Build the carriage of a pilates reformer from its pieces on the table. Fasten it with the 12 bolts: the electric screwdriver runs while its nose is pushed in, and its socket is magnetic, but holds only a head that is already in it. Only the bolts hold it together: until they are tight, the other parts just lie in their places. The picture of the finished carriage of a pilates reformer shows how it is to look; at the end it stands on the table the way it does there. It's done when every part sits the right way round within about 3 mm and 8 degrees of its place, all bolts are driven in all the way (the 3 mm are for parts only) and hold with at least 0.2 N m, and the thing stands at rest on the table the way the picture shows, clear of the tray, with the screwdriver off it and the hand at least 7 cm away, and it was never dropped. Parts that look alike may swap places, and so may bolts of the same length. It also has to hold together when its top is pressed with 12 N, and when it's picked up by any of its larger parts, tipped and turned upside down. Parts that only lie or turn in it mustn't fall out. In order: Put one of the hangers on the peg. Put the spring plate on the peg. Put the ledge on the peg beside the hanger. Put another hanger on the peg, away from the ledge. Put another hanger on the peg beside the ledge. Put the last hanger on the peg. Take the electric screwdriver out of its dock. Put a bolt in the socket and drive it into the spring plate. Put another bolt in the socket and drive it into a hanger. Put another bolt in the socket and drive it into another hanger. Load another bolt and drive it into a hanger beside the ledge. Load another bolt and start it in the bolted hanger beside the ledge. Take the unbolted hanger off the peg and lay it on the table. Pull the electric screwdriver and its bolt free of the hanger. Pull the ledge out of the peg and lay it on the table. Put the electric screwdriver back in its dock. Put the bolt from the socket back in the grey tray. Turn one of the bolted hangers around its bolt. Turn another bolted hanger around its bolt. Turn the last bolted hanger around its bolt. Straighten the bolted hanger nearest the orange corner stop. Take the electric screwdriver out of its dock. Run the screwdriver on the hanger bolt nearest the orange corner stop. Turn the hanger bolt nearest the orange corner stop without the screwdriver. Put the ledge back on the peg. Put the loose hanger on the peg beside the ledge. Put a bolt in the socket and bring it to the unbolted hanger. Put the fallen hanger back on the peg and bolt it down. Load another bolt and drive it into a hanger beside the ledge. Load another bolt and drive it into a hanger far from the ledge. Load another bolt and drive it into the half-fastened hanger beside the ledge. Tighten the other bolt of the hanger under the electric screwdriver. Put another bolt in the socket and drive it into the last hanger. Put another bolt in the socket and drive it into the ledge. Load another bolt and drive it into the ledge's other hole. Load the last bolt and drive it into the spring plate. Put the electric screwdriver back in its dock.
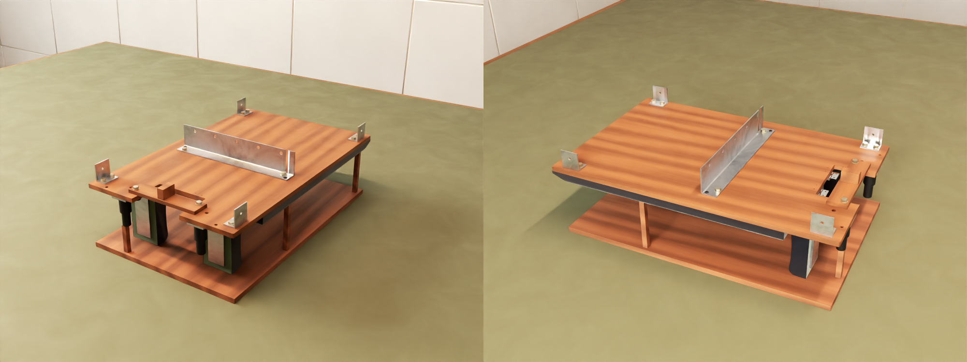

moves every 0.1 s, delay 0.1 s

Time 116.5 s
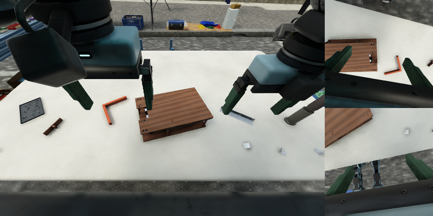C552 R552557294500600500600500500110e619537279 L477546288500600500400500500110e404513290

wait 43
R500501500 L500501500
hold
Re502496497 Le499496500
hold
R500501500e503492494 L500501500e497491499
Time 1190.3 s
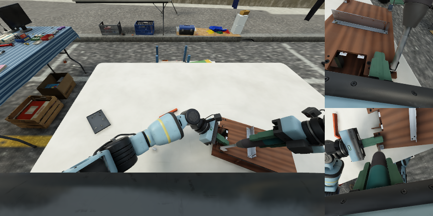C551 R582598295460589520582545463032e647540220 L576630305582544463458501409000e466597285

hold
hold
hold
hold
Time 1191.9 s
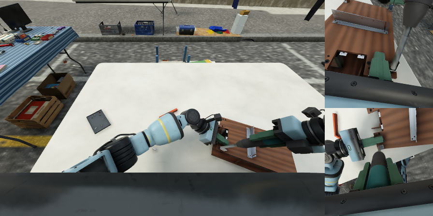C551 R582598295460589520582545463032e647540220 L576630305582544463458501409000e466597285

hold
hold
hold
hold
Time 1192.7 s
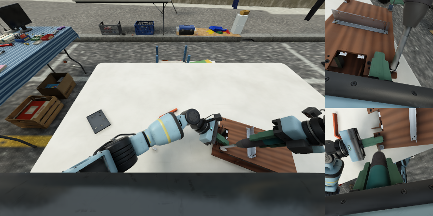C551 R582598295460589520582545463032e647540220 L576630305582544463458501409000e466597285

hold
hold
hold
hold
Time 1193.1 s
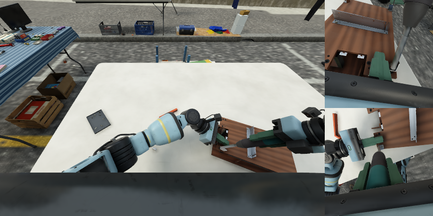C551 R582598295460589520582545463032e647540220 L576630305582544463458501409000e466597285

hold
hold
hold
hold
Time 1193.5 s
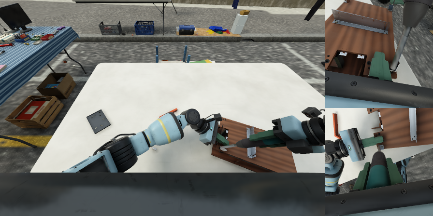C551 R582598295460589520582545463032e647540220 L576630305582544463458501409000e466597285

hold
hold
hold
hold
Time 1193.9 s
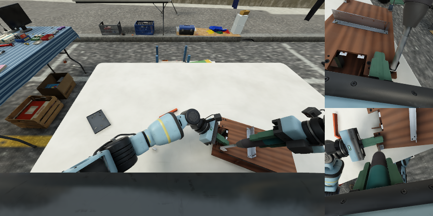C551 R582598295460589520582545463032e647540220 L576630305582544463458501409000e466597285

hold
hold
hold
hold
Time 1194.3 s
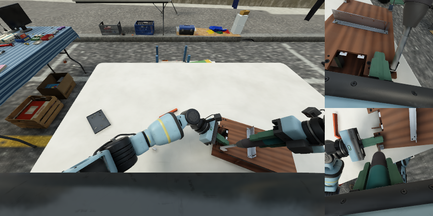C551 R582598295460589520582545463032e647540220 L576630305582544463458501409000e466597285

hold
hold
hold
hold
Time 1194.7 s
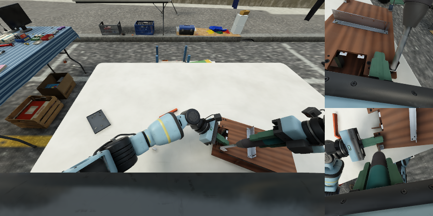C551 R582598295460589520582545463032e647540220 L576630305582544463458501409000e466597285

hold
hold
hold
hold
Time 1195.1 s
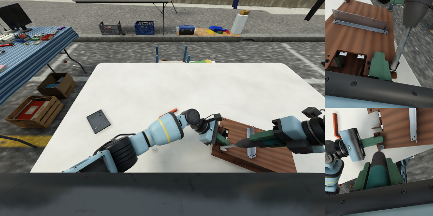C551 R582598295460589520582545463032e647540220 L576630305582544463458501409000e466597285

hold
hold
hold
hold
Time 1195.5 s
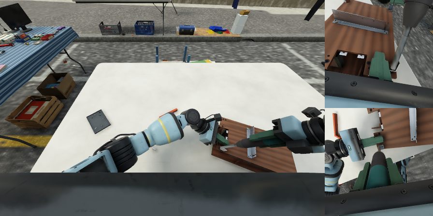C551 R582598295460589520582545463032e647540220 L576630305582544463458501409000e466597285

hold
hold
hold
hold
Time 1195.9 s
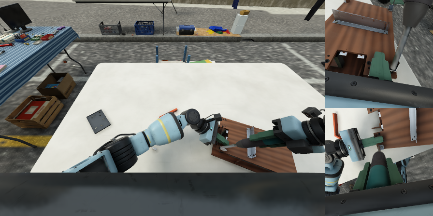C551 R582598295460589520582545463032e647540220 L576630305582544463458501409000e466597285

hold
hold
hold
hold
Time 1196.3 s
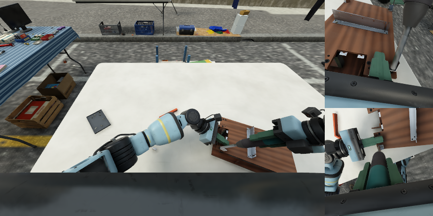C551 R582598295460589520582545463032e647540220 L576630305582544463458501409000e466597285

hold
hold
hold
hold
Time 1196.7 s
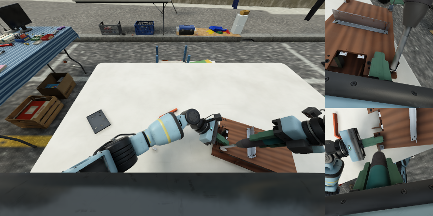C551 R582598295460589520582545463032e647540220 L576630305582544463458501409000e466597285

hold
hold
hold
hold
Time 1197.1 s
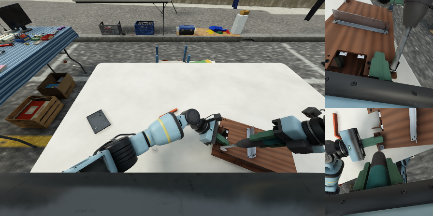C551 R582598295460589520582545463032e647540220 L576630305582544463458501409000e466597285

hold
hold
hold
hold
